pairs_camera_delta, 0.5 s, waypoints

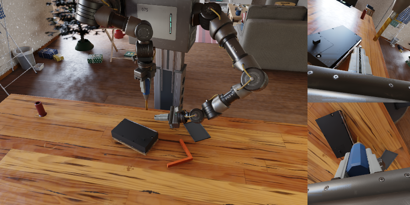R -38 -72 1082, 1 79 62, 61 -50 62, 34. L 17 79 1142, -95 6 31, 16 -76 63, 2. Base. Camera 892, -2 -78 -62

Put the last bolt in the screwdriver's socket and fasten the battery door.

R: position x=+0 y=-1 z=-1 grip=-34 | L: position x=-33 y=-19 z=+39 rotation rx=-10.9 ry=-1.6 rz=+6.2 grip=-2 | base forward=+0 left=+0 turn_left=+0.1
